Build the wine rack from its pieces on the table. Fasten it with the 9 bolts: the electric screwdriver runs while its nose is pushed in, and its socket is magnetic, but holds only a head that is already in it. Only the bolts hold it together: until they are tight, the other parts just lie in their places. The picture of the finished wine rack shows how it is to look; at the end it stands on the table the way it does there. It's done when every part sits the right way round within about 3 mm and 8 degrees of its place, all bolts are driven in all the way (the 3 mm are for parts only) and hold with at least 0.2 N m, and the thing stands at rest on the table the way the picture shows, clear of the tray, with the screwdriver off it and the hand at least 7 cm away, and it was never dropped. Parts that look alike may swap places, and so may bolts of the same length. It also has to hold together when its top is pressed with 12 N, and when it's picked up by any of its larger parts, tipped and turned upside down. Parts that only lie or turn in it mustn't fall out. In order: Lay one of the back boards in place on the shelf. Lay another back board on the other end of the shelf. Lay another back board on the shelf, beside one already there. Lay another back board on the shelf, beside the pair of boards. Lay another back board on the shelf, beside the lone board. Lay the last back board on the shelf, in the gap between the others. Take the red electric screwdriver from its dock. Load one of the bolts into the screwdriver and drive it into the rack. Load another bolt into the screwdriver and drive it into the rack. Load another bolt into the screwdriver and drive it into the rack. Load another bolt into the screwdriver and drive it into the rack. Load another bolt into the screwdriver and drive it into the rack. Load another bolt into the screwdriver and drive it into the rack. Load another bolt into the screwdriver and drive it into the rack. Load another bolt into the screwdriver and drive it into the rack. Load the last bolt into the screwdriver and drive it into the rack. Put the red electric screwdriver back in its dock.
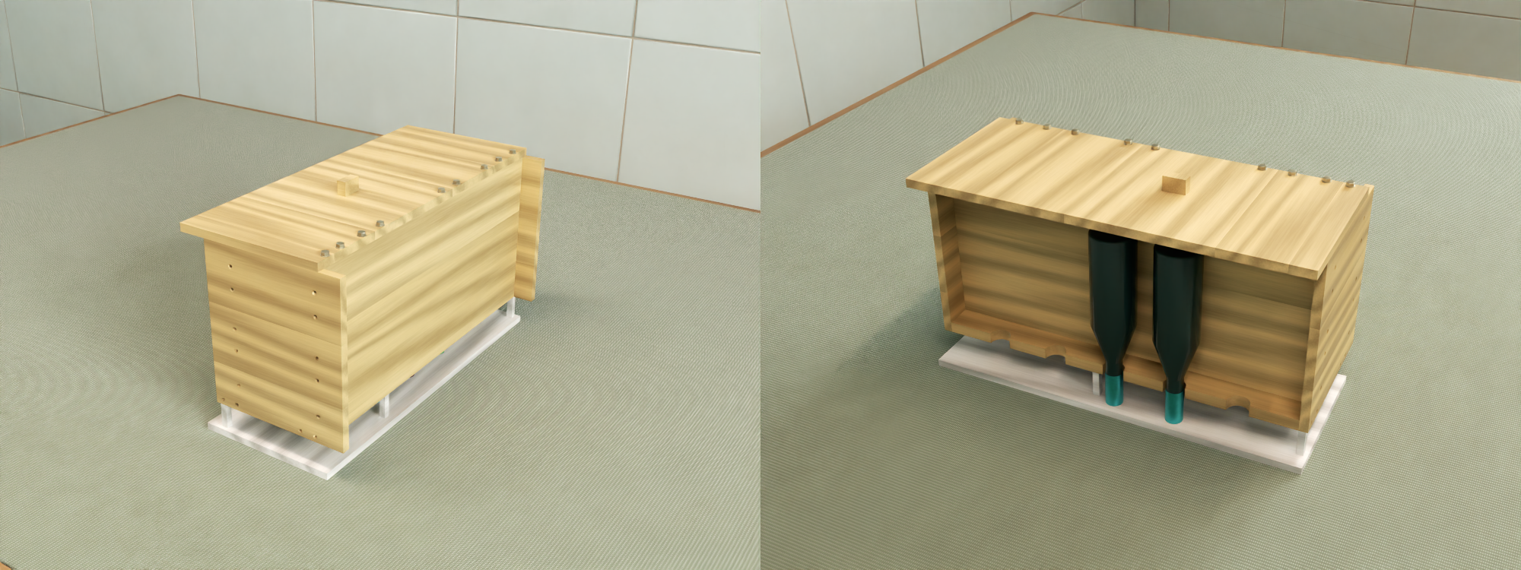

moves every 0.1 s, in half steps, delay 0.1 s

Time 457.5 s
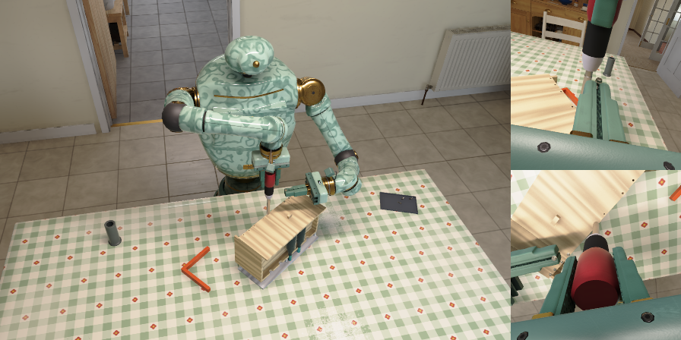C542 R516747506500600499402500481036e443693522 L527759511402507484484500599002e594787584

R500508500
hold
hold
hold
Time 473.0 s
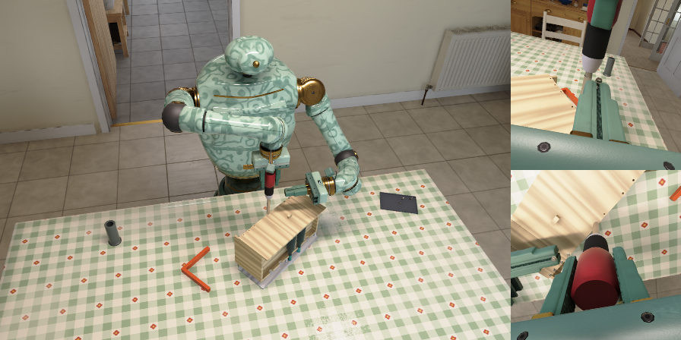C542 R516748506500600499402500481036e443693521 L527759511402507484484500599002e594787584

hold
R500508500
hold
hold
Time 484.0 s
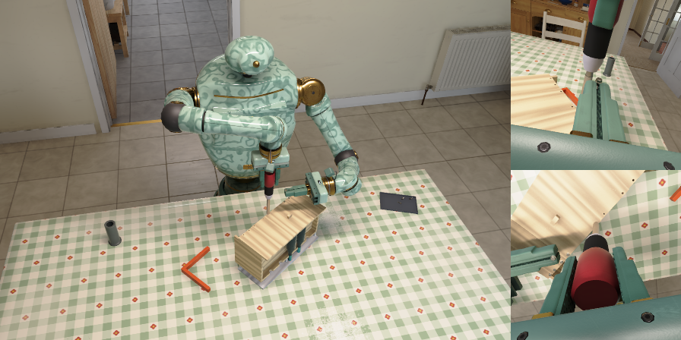C542 R516748506501600499402501481036e442693521 L527759511402507484484500599002e594787584

R499510501
hold
hold
hold
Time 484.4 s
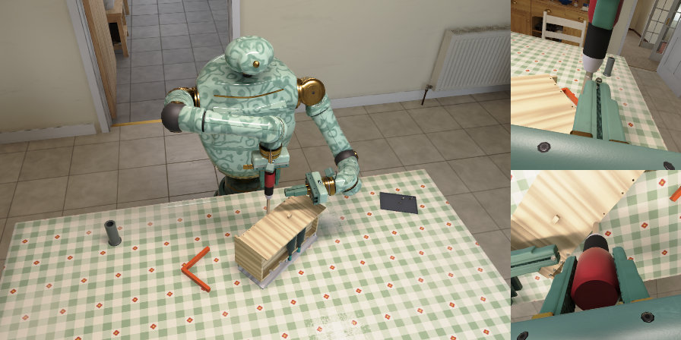C542 R516748506501600499402501481036e442693521 L527759511402507484484500599002e594787584

R500510503
hold
R500508503
R499508501
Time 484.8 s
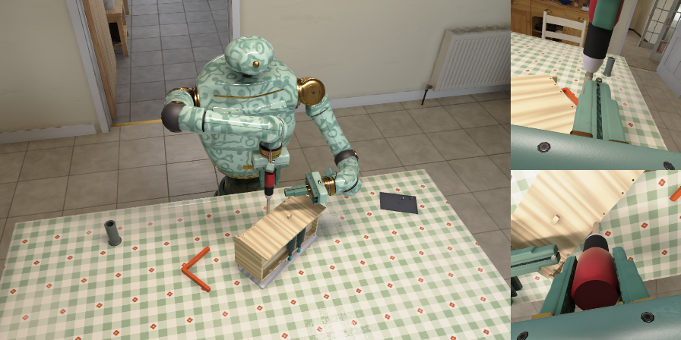C542 R516748506501600499402500481036e442693522 L527759511402507484484500599002e594787584

hold
R499510501
hold
hold
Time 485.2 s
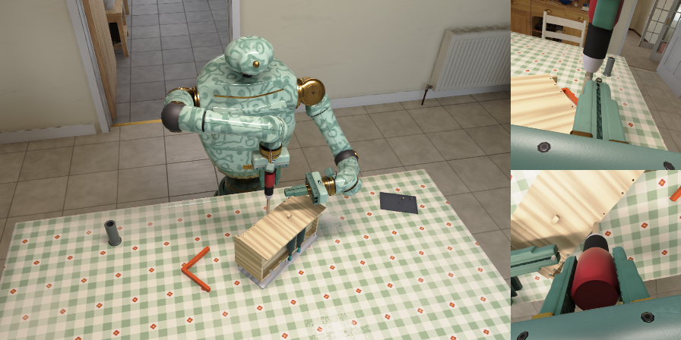C542 R516748506501600499402500481036e442693521 L527759511402507484484500599002e594787584

hold
hold
hold
Re500500500
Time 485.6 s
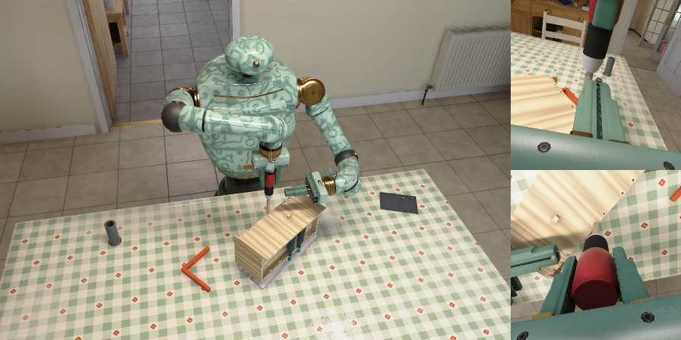C542 R516748506501600499402500481036e442693521 L527759511402507484484500599002e594787584

R499510501
hold
hold
hold
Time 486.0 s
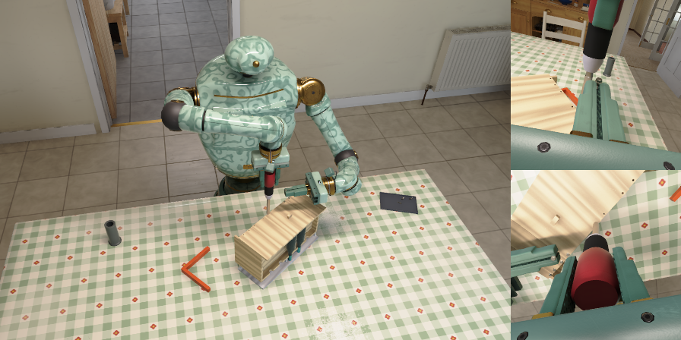C542 R516748506501600499402501481036e442692522 L527759511402507484484500599002e594787584

hold
hold
hold
hold
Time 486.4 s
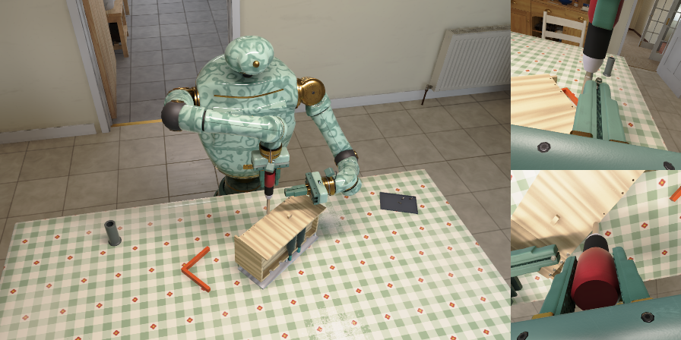C542 R516748506501600499402501481036e442692522 L527759511402507484484500599002e594787584

hold
hold
hold
hold
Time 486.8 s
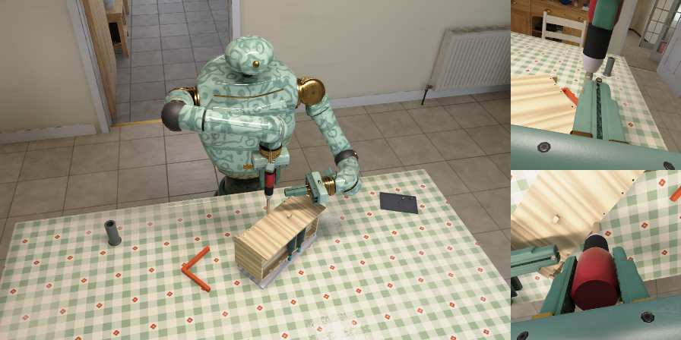C542 R516748506501600499402501481036e442692522 L527759511402507484484500599002e594787584

hold
hold
hold
hold
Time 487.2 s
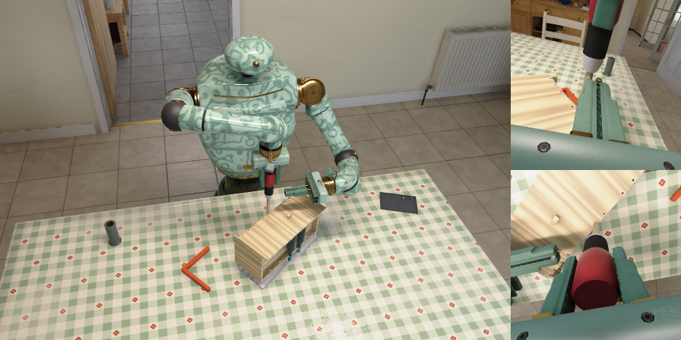C542 R516748506501600499402500481036e442692522 L527759511402507484484500599002e594787584

hold
hold
hold
hold
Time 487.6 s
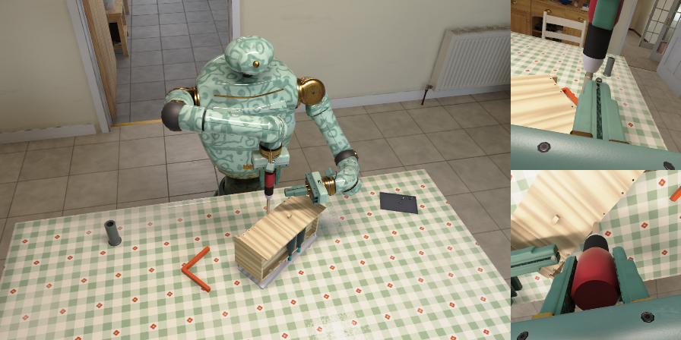C542 R516748506501600499402501481036e442692522 L527759511402507484484500599002e594787584

hold
hold
hold
hold
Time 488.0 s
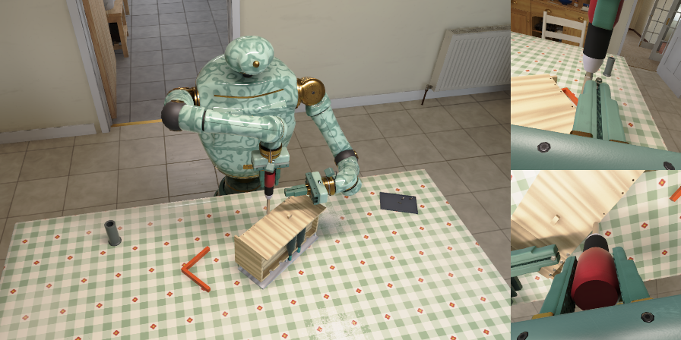C542 R516748506501600499402501481036e442692522 L527759511402507484484500599002e594787584

hold
hold
hold
hold
